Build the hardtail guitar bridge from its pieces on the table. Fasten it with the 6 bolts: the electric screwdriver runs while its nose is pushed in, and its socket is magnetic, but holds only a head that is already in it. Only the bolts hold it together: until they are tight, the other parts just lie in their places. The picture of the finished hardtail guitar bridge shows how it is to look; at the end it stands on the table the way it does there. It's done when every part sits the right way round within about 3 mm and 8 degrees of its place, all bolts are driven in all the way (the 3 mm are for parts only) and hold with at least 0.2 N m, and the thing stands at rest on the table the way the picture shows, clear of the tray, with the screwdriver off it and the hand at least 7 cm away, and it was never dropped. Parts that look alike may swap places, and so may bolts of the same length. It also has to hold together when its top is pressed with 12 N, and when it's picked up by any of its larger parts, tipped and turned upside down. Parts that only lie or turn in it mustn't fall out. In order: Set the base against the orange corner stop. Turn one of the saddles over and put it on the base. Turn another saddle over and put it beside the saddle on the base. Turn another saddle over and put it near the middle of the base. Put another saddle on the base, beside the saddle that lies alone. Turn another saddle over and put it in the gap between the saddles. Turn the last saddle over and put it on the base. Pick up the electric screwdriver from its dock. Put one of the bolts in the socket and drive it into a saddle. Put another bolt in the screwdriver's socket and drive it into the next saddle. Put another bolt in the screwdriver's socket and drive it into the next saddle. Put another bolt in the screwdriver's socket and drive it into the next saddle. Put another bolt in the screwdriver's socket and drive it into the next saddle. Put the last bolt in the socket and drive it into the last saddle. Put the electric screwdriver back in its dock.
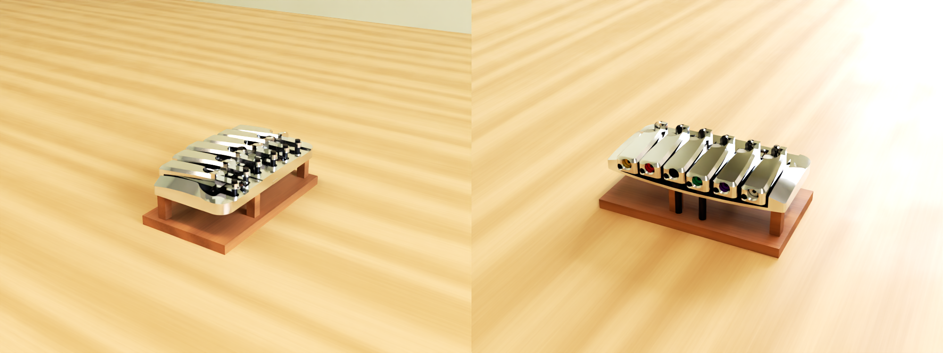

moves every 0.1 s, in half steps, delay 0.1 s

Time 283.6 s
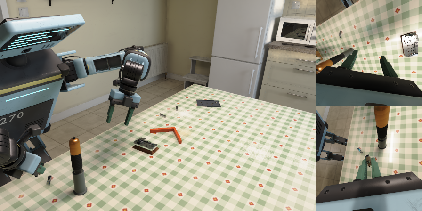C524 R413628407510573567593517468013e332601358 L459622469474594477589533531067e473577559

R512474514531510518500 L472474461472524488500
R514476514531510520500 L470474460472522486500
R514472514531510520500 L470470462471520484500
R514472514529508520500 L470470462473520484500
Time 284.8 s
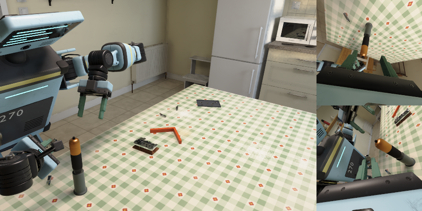C524 R421610415496518598565575488013e345608363 L439603444492576436597490477067e473572551

R514470510528498524500e521514505 L469468464478516475500
R514468510528498524500 L471470464478514473500
R516462512525496521500 L468466458478516471500
R518466514521496517500 L465472452480514473500
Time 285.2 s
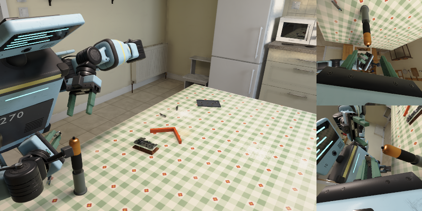C524 R424604417493500600552585503013e350610365 L434598437498567426590469470067e472568544

R518468510514498510500 L468482444485510480500
R515476506507500505500 L474496441492504489500
R509488505 L485508452
L494514471498500498500
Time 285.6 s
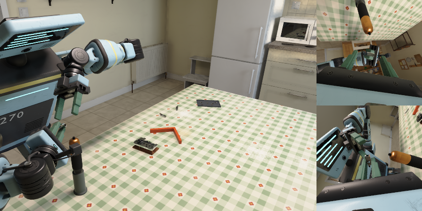C524 R427599419492493599547588509013e354610367 L428596425502562422585458468067e471566532

L498510488
hold
hold
hold
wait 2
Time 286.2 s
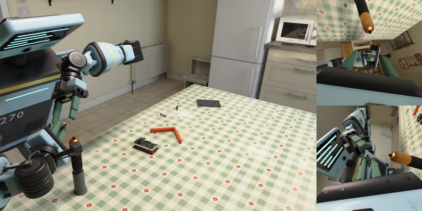C524 R427599419492494600548587509013e354610366 L428597424502561421585457469067e471567530

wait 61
L499504494502500500500
L500510486e496494486
L499512482502502500500
R500500500 L498512484
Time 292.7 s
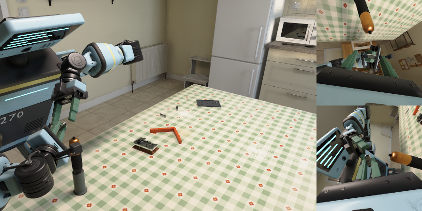C524 R427599419492494600548587509013e354610367 L428599421502562422584457468067e470566528

L496510488
hold
hold
L500500500500500498476
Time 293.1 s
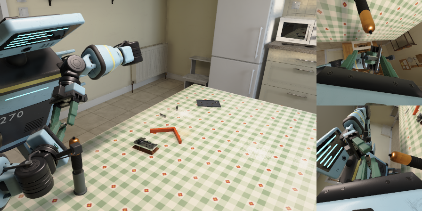C524 R427599419492494600548587509013e354610367 L427600420501562422584457467067e470567526

hold
L500500500
hold
hold
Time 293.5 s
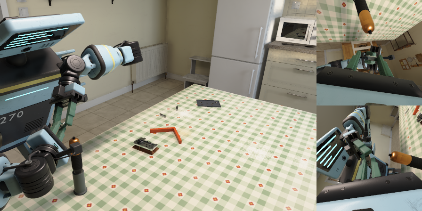C524 R427599419492494599548587509013e354610367 L428600420502562422584456467049e470567526

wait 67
R500500500500500502517
hold
R500500500500500500500
hold
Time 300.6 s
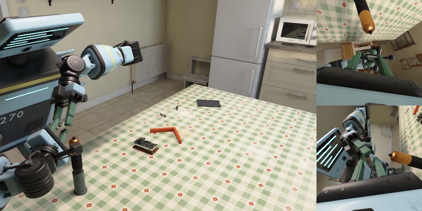C524 R427599419492494599547588509030e354610367 L427600420502562422584457467049e470567526

hold
R500500500
hold
R501500494
R502500486
R502502469
R503504453
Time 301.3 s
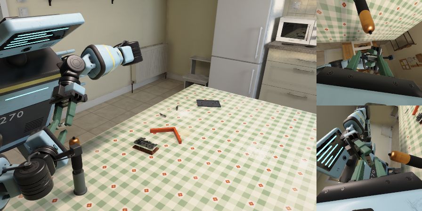C524 R427599416492494599547588509030e354610367 L428600420502562422584457467049e470567526

R505498447
R505486449
R503480465 L505502505500500502500
R502480486 L510506513
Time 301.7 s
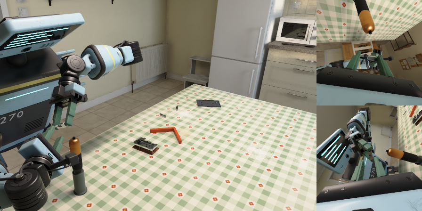C524 R428597405492494600547588509030e357607367 L428600420502563422584457467049e470567527

R500484500 L522514525503498506500
L534524538508494511500
L541530545512492516500
L541534545517488524500
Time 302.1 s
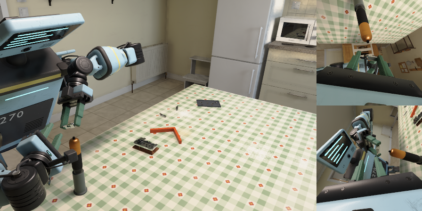C524 R428595405492494600547588509030e357606367 L434605427499566425588465468049e472571535

L538532541520486525500
L536528539520486525500
L532526538520484525500
L532526538522484525500e502506528
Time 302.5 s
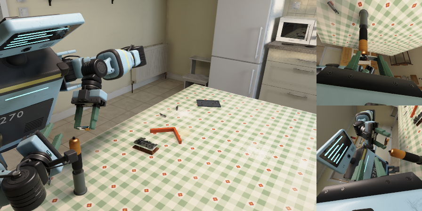C524 R428595405492494599547588509030e357606367 L442611436493576435596488475049e474575544

L530526538522484525500
L532524538521482523500
L532526538523482523500
L532526538523482521500
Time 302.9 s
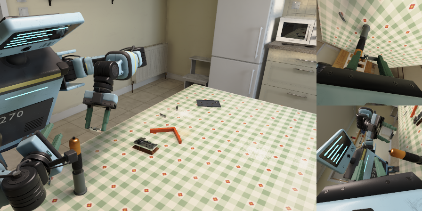C524 R428595405492494599547588509030e357606368 L449617446485584448599511490049e474577549

L532526538523480521500
L532524538525480519500
L532524540525480519500
L532526542525480517500e498500514
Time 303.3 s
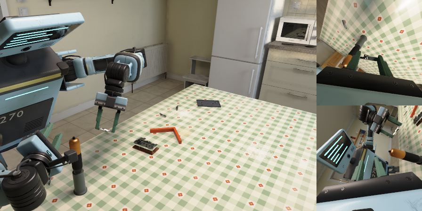C524 R428595405492494599547588509030e357606368 L456623455479590461596526508049e474579552

L532528542525480517500
L532526540526480514500
L532524538526478514500
L532526538526478513500
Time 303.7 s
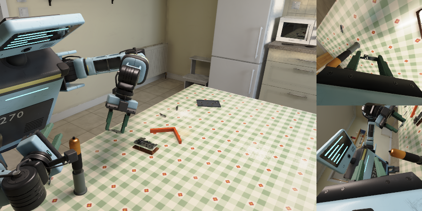C524 R428595405492494599547588509030e357606367 L462628462474593473591533526049e474580554

L532526538528478512500
L532524538528478512500
L532522538528480510500e499496494
Re500494498 L532522538527480508500
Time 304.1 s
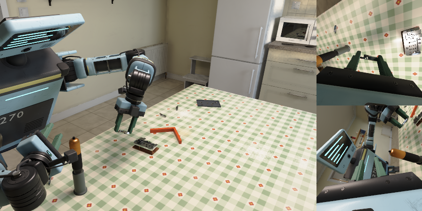C524 R428595405492494599547588509030e357607367 L469633471469594487582534547049e474581554

L532520538529478506500
L534520540529478506500
L532530542529478506500
L534524538529478504500
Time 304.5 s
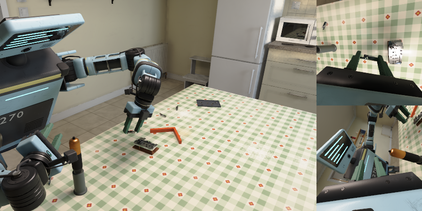C524 R428595405492493599547588509030e357606367 L476639481464593503569524568049e474580552

L532524538529480502500
L532524538529480502500
L536528543531480502500
L541536551530480500500
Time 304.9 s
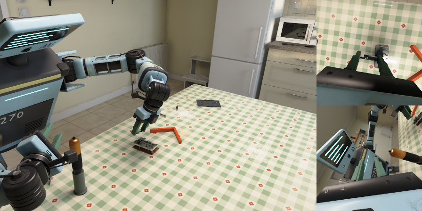C524 R428595405492494599547588509030e357606367 L483643488461590516558511581049e475582549

L541542545522484499500
L535550535514492500500
L521546521506498499500
L507534507
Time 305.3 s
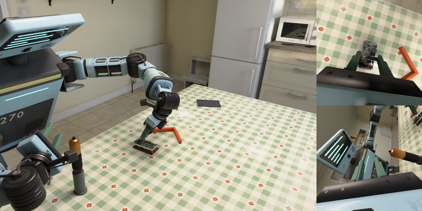C524 R428595405492494599547588509030e357606367 L490654496459588524552501585049e475587548

L502518502
L500508500
hold
hold
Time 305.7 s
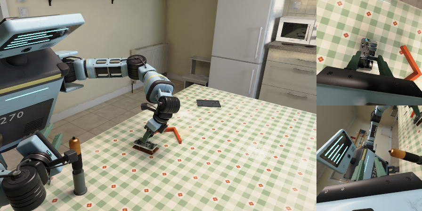C524 R428595405492494599547588509030e357606367 L490656496460588524552501585049e475588548

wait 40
L500502500
L500504498
L500506498500498500500
L500506500
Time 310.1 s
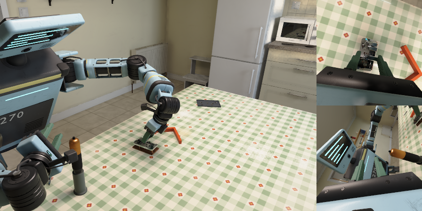C524 R428595405492494599547588509030e357606367 L490657496459588523551501586049e476588548

L500506502
L500506500
L500506500
L500506500
